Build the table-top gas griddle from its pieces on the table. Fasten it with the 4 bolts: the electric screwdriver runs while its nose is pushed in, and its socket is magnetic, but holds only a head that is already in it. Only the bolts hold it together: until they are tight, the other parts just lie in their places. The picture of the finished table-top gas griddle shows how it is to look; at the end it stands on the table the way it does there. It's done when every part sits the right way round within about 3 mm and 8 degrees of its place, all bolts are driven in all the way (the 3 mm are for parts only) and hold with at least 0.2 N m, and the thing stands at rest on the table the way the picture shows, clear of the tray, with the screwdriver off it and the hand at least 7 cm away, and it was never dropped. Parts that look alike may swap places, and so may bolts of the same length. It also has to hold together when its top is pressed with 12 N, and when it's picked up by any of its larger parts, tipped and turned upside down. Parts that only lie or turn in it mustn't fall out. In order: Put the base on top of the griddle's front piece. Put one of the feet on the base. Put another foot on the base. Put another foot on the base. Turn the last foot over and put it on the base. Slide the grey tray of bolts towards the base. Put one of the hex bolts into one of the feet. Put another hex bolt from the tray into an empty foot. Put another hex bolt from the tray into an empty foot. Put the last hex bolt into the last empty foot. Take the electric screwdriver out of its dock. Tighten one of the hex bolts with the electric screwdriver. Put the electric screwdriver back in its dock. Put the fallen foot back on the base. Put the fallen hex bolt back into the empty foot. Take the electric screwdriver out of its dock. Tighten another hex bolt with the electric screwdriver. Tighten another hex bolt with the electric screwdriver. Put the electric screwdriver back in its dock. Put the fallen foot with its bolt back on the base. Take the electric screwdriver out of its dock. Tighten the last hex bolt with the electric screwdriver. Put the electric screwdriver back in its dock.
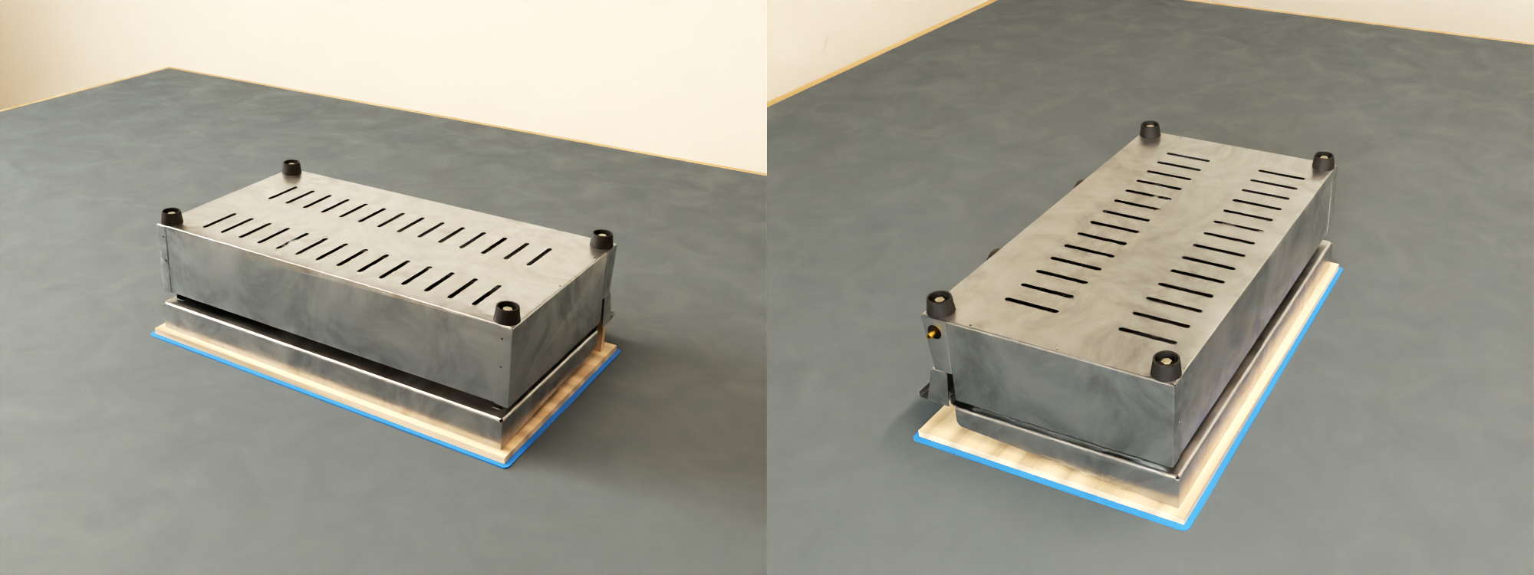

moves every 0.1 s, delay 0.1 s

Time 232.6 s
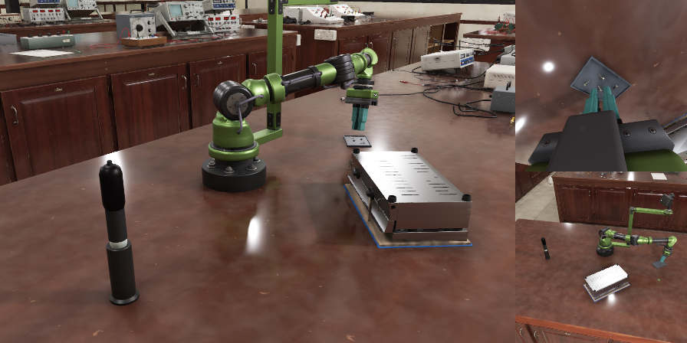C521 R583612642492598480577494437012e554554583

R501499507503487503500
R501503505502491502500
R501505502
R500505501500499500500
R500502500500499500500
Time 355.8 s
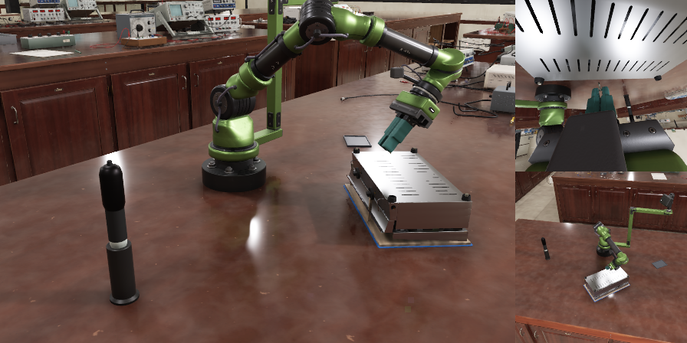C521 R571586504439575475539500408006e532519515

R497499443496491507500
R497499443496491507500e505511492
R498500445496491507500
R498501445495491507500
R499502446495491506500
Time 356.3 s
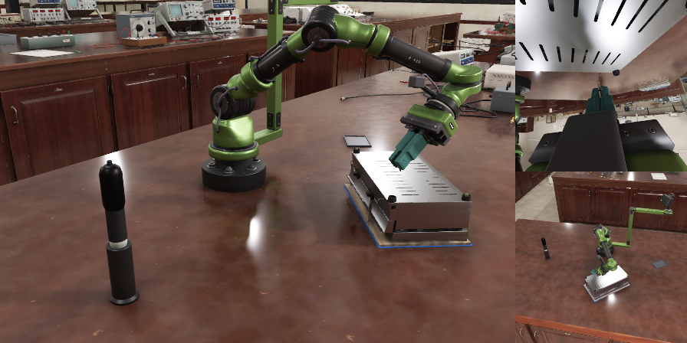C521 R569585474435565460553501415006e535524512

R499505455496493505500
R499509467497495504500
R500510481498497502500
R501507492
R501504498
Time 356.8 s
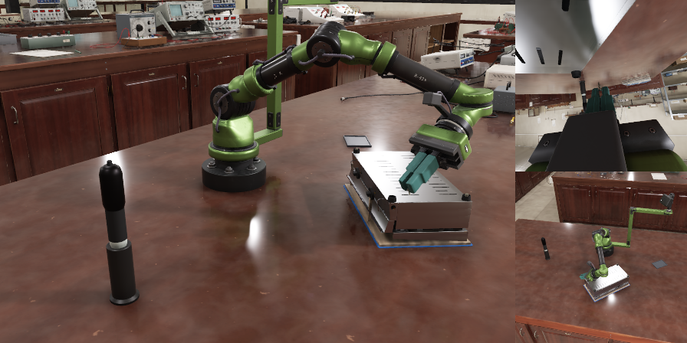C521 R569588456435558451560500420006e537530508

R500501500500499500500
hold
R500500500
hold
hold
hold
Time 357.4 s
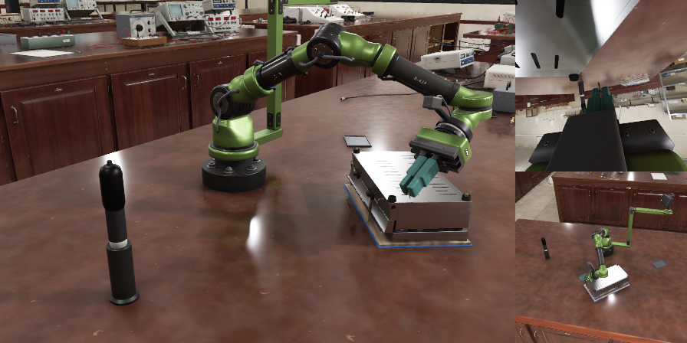C521 R569589456435558450561500421006e537530508

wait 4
R500500501
R499500502
R495500507e494495497
R491501513
R489502516
R488503517
R491505513
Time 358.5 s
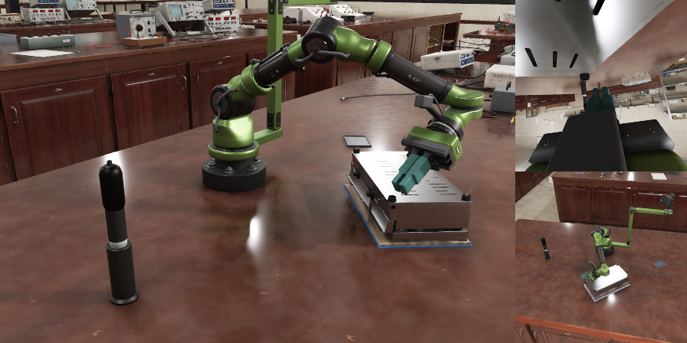C521 R565590461435558450561500421006e532525508

R495507507
R498506502
R500504500
R501503500
R500503500
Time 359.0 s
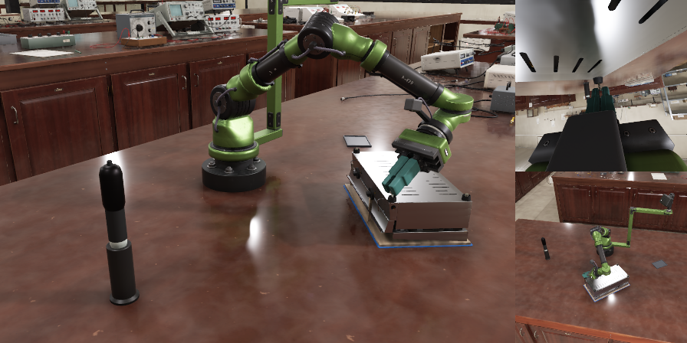C521 R563592464435558450561500421006e532525507

R500502501
R499501501
hold
R499501500
R500501499
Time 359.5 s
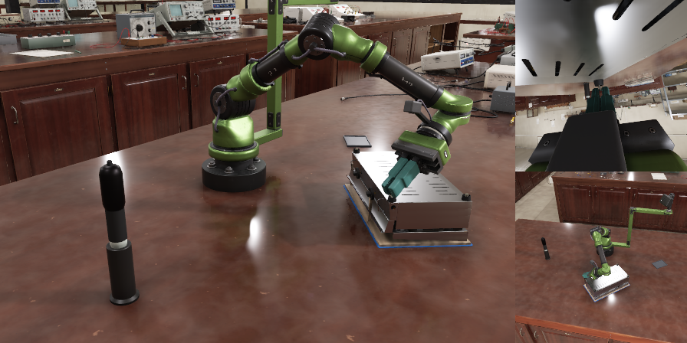C521 R563593464435558450561500421006e532525507

R500501498
R501500499
R502500500499500501500
hold
R500500501499500501500
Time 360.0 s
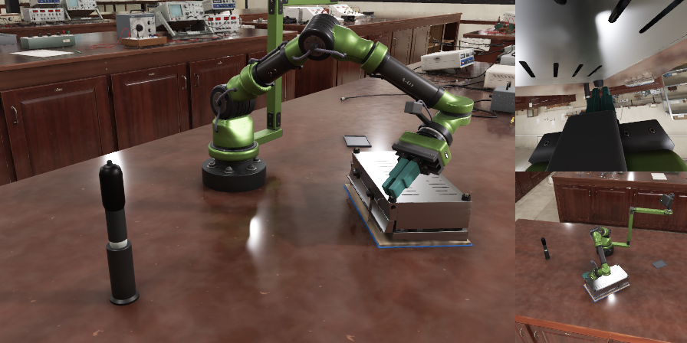C521 R564593464435557450561500421006e533526508

R499500502499500501500
R499500502499500502500
R499500500498500503500
R500500499497500504500
R500500499496500504500
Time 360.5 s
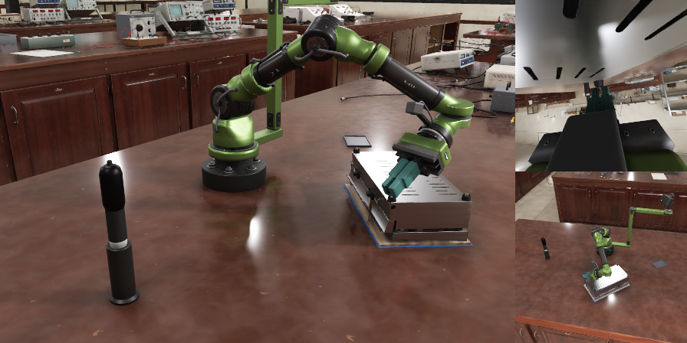C521 R563593465433553448561500421006e535527509

R501500499496500505500
R502500500496500505500
R502500501496500504500
R502500501497500504500
R501500502497500505500
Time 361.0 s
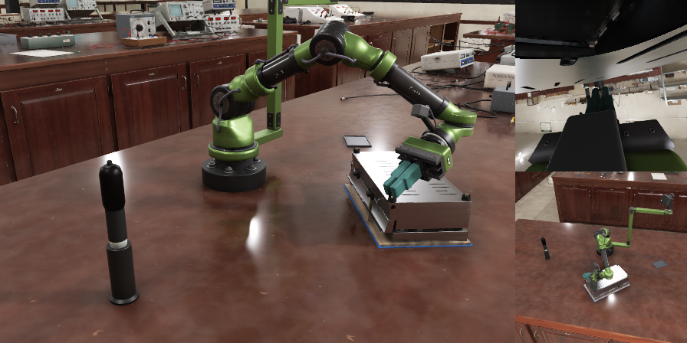C521 R564593465428543445561500421006e540530512

R501500501496500506500
R500500501495500506500
R500500500497500504500
R500501500
hold
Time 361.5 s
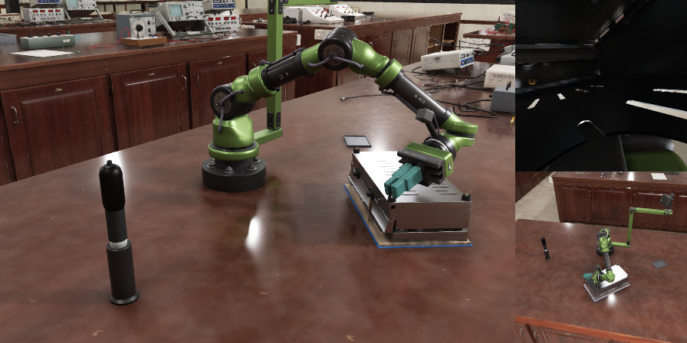C521 R564593465425533443561500420006e543533515

hold
R500500500
hold
hold
hold
hold
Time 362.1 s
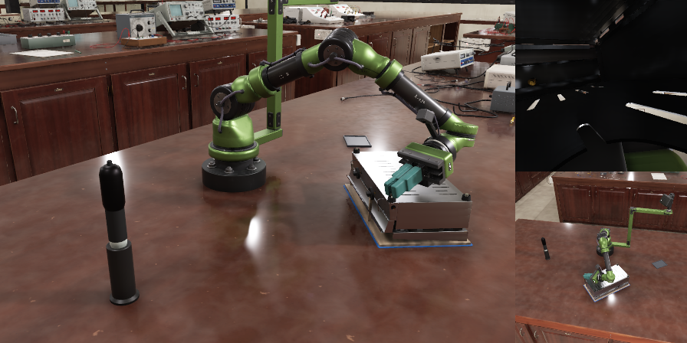C521 R564593465425533443561500421006e543533515

R500501500500500500515
R500501500500500500504
hold
R500500500
R500498500
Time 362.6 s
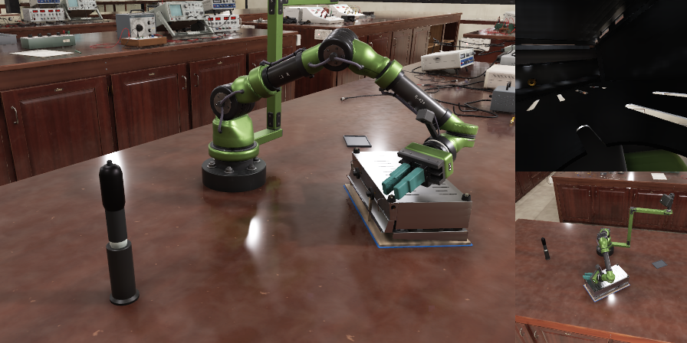C521 R564593465425533443561500420021e544533515

R501495498
R502492497501500498500e495496497
R506490491504500494500
R509490484507500490500
R511493480509500488500
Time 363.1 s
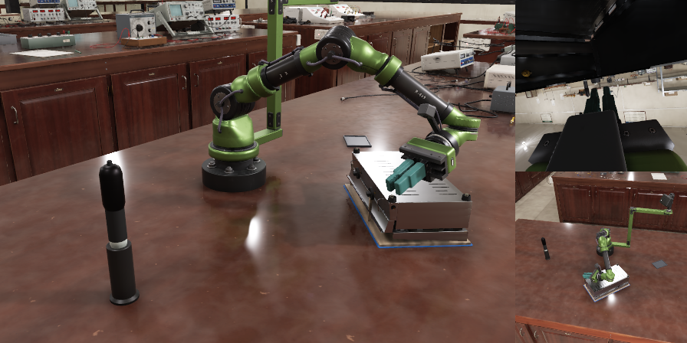C521 R566590462427540444561500420010e541531513

R511496480510500488500
R509498485507500491500
R505499491504499495500
hold
R501499498500500499500
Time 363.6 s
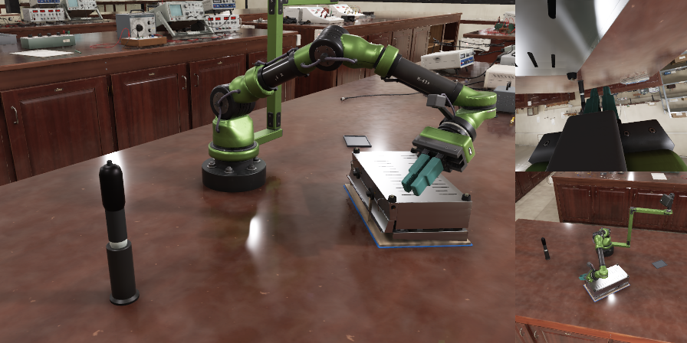C521 R570588455435557450561501421010e538531509

R501500500
hold
hold
hold
hold
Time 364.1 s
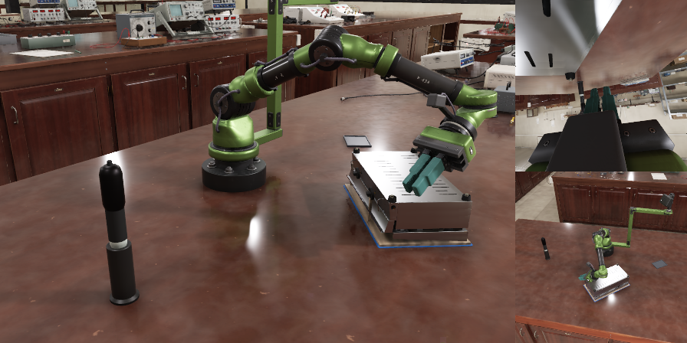C521 R570588455435558450561500420010e538531509

hold
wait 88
R499499500500500500540
R498499500501500499540
R490496498502503497540
R478490497504506495540
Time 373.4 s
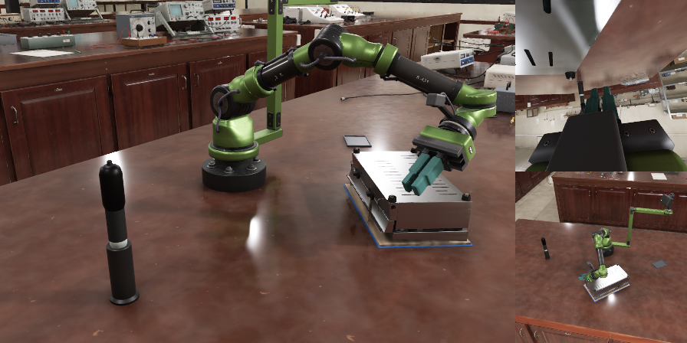C521 R570587455435559451560500420010e536530508

R467485495505509492540e465476487
R459482495506511489540
R455480495507512487500
R455480494507513487500
R455481494506513487500
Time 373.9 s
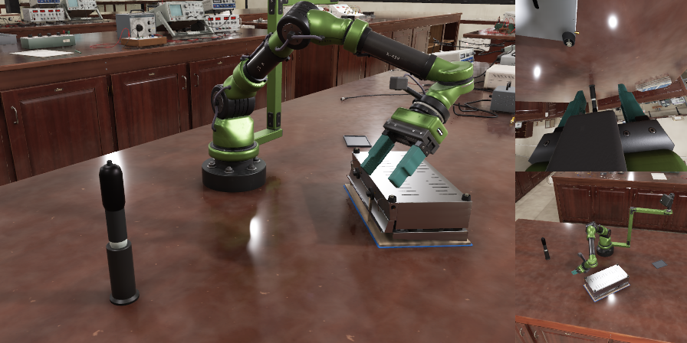C521 R550579452441574469545499411066e514515503

R456483494506513487500
R456484494505513486500e455483503
R456484494504513486500
R455485493504512486500
R456486492503512486500e469485516
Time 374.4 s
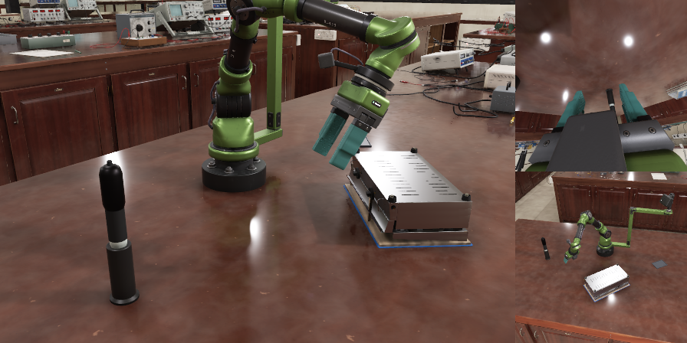C521 R526570449457590489523499403066e491506506

R456487492502513486500e478485521
R457487492502513486500e485486522
R457488492501512486500e489489519
R457489491500512486500e491491516
R457490491499513486500
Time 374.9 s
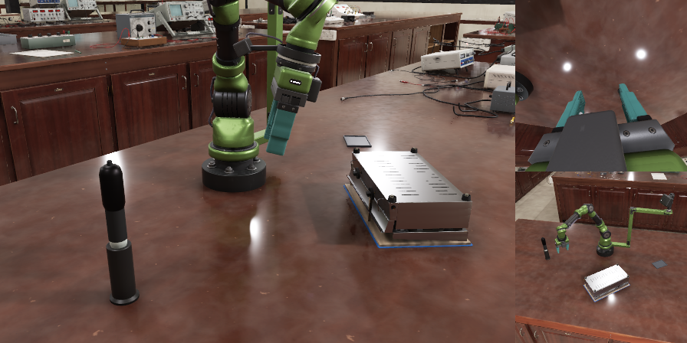C521 R503563444481598500500500400066e482499516

R457491491499513485500
R456492491498512485500
R457493489497512486500
R456494489497513486500
R456496489496513486500
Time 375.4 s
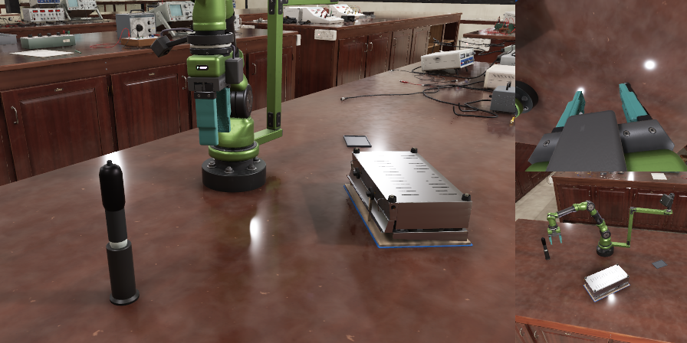C521 R480559438508600498476500403066e478499517

R456497490495512487500
R456498489495512487500
R456498488494513487500
R456499488493513487500
R456500488493512488500
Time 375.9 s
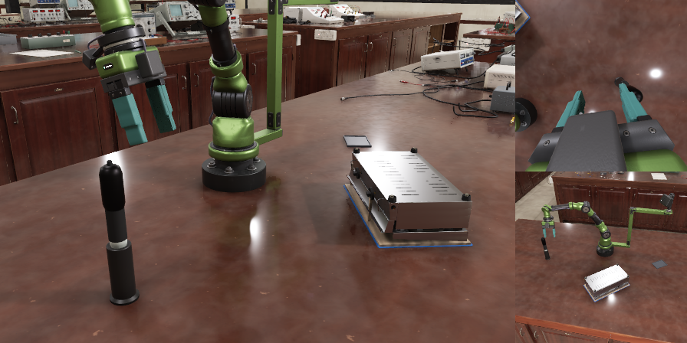C521 R456557432530594484454500411066e473503510

R458501488493512489500
R467505489493510490500e494519477
R480510490495507493500e499516482
R492510492497504497500
R498507495499502499500e503505494
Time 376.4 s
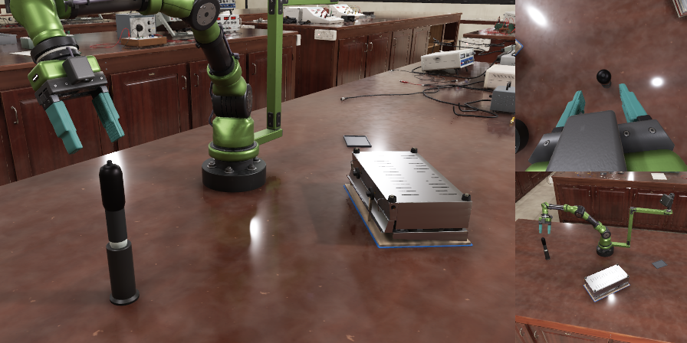C521 R439560427542585469440500420066e470512500

R500504498
hold
hold
hold
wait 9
R501501500e503502497
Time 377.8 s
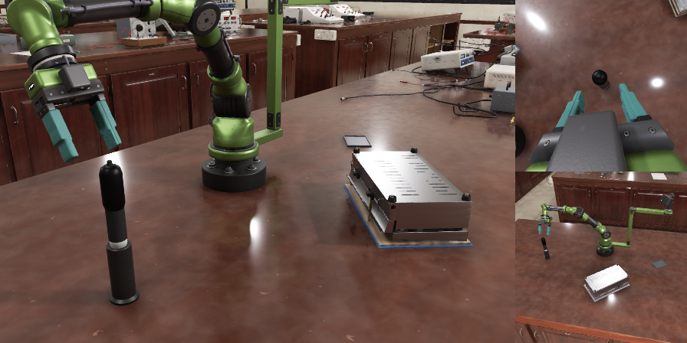C521 R439561426542585468439500421066e471513499

R503504498
R507511495e510506492
R509518493e514509489
R512523491
R513525490e513509490
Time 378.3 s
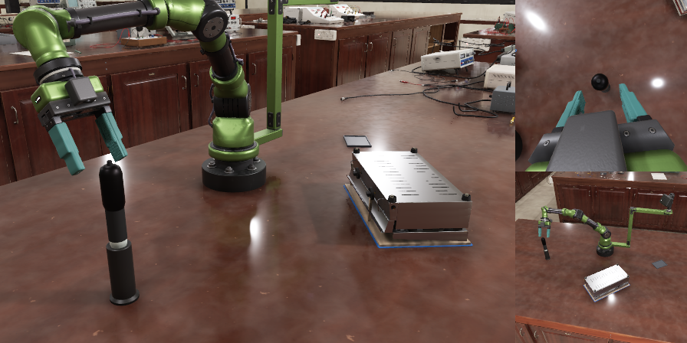C521 R443568423542585468439500421066e476516495

R513526490
R512524491
R510520492
R508516494
R505510497
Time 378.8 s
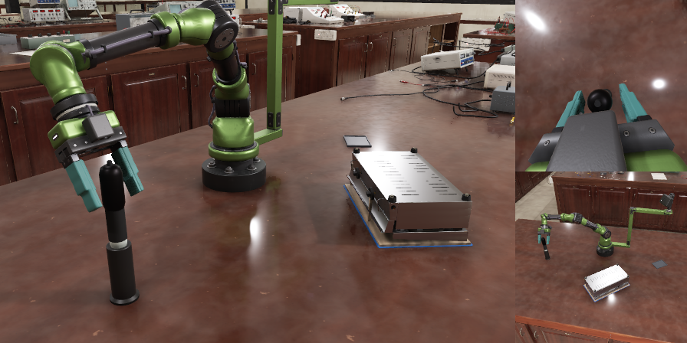C521 R449580419542585468439500421066e480520491

R502504498
R500501499
R500501500
hold
hold
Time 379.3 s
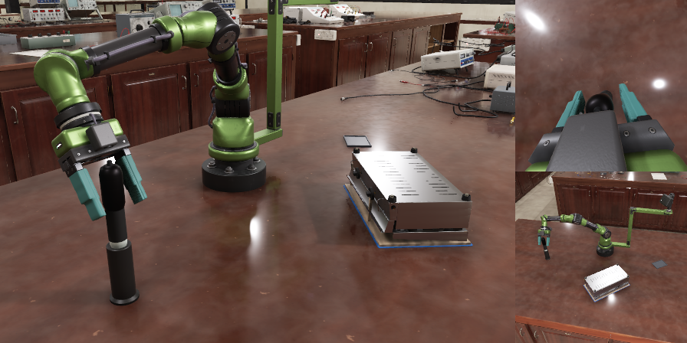C521 R450581418542585468439500421066e480520490

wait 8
R500500500500500500460
R500500500500500500460
R500500500500500500460
hold
hold
R500500500500500500460
R500500500500500500490
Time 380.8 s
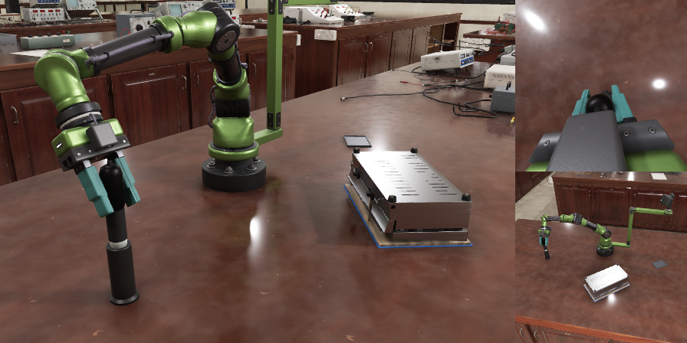C521 R450581418542585468439500421039e480520490

R500500500500500500490
R500500500500500500490
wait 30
R500498500
R500491500
R500481500
R500471500
R500464500
R499458500
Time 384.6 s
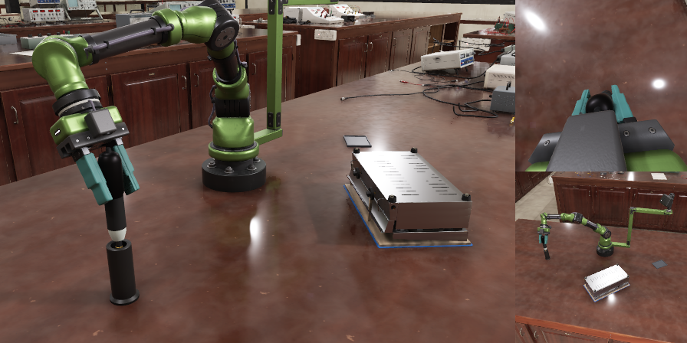C521 R450572418542585468439500421039e479517493

R500456502
R505464508499497500500
R514475514499493500500
R529486518500489500500
R542493520501486500500
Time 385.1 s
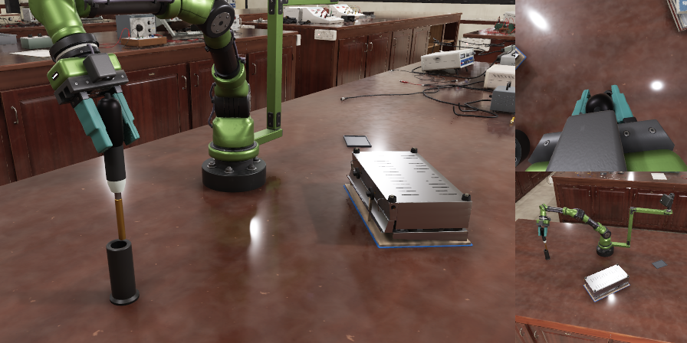C521 R453555422544585470444499417039e480510500

R549496521501485500500e524483519
R551497521500484500500
R551497521500484500500
R551497521500483499500
R550496522500483499500
